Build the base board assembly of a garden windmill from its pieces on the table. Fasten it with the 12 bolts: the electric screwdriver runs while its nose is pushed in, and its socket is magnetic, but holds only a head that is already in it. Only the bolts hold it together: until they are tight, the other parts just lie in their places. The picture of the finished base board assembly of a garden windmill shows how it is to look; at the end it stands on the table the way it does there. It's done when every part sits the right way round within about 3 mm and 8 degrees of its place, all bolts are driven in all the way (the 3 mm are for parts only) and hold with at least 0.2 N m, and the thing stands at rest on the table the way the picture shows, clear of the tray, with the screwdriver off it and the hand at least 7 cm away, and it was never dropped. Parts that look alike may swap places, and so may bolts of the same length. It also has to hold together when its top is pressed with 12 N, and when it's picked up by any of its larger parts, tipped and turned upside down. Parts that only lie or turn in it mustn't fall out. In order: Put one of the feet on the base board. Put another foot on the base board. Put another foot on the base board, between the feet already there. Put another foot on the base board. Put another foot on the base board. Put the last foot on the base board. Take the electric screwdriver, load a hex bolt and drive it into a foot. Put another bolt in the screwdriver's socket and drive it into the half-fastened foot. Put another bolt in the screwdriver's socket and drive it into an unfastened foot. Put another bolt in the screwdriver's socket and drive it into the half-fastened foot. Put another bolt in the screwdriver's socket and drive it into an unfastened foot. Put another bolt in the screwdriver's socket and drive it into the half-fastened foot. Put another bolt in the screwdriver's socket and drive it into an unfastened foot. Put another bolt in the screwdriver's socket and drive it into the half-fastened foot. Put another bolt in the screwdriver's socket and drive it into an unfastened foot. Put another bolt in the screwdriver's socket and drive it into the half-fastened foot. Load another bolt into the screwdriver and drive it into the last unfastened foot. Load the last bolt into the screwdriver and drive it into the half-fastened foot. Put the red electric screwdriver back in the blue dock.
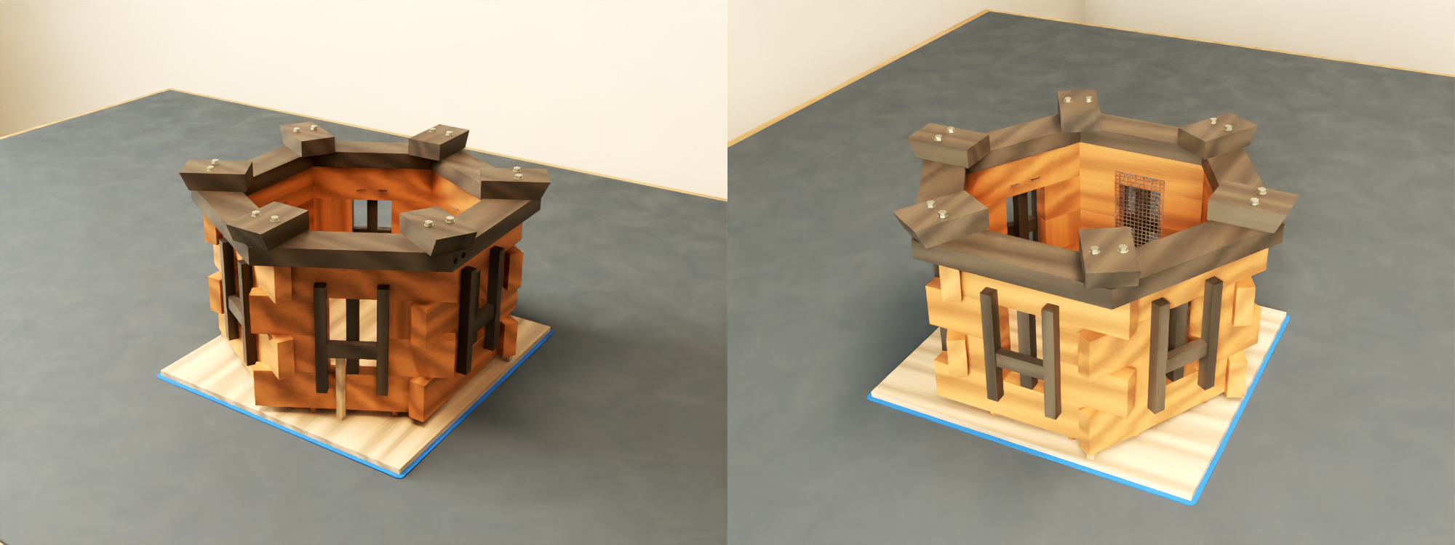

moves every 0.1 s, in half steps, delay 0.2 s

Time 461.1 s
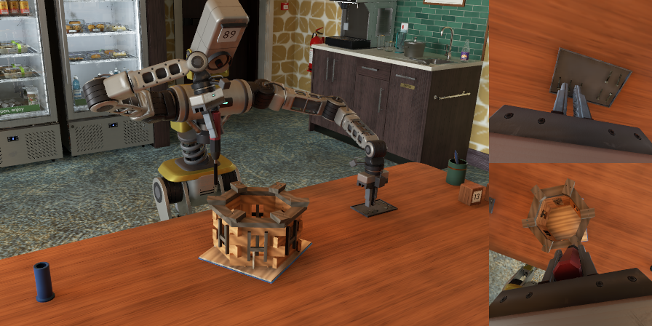C519 R482610620527595487455501411030e400580619 L618697691500600500584500554012e590622754

hold
L500498500
hold
R500496500e505506502 Le501508506
Re507514506 L500498500e502518508
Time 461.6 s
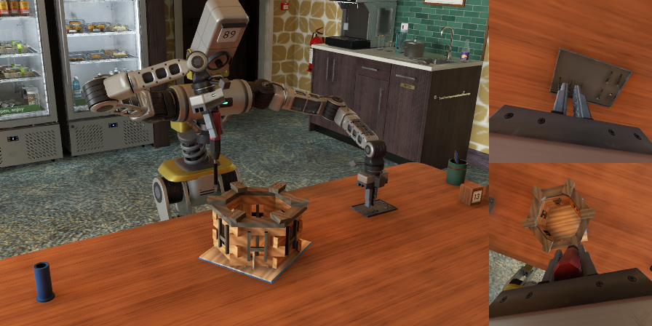C519 R482610620527595487455501411030e400580619 L618697691500600500584500555012e590622754

R501496502498500501500e509518505 Le502522508
L501498502e502520508
R498498501500500500500 Le501520506
hold
